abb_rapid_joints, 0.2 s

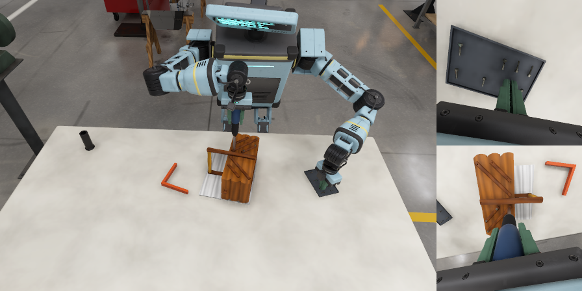R joints 121 26 -78 108 102 -102 85, 421 -75 1082, 0 0 -100, 0 -100 0, 34. L joints 82 53 -77 94 70 -78 156, 493 326 775, 0 0 -100, 91 42 0, 2. Torso joints 434. Base. Camera 1283 -98 1823, -70 -4 -71, -5 100 0
T_ROB_R: MoveAbsJ [121.5,25.8,-77.8,108.5,101.9,-102.3,84.7], vmax, fine, tool0;
T_ROB_R: g_MoveTo 34.0;
T_ROB_L: MoveAbsJ [81.5,53.0,-77.3,94.1,70.0,-78.2,155.6], vmax, fine, tool0;
T_ROB_L: g_MoveTo 1.7;
Set_torso [434.1];
Set_base [0.0,0.0,0.0];

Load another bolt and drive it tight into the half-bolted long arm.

T_ROB_R: MoveAbsJ [121.2,25.9,-77.9,108.6,101.7,-102.1,84.7], vmax, fine, tool0;
T_ROB_R: g_MoveTo 0.6;
T_ROB_L: MoveAbsJ [81.6,53.0,-77.3,94.0,70.0,-78.2,155.6], vmax, fine, tool0;
T_ROB_L: g_MoveTo 0.2;
Set_base [0.0,-0.1,0.0];
